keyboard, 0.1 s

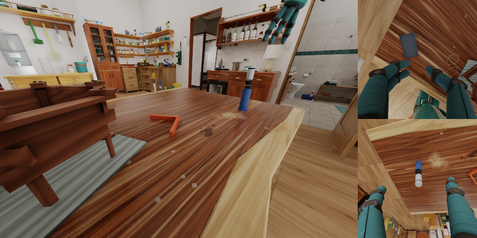R 382 -89 552, -10 97 24, -81 6 -58, 126, tips 0 -75 145, 12 70 150, -12 74 146. L -598 -64 -227, 0 100 0, 22 0 98, 33, tips 0 26 146, 12 -24 147, -12 -24 146. Base. Head -44 25. Camera 228, 0 42 91, 100 0 0

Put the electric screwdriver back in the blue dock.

esc
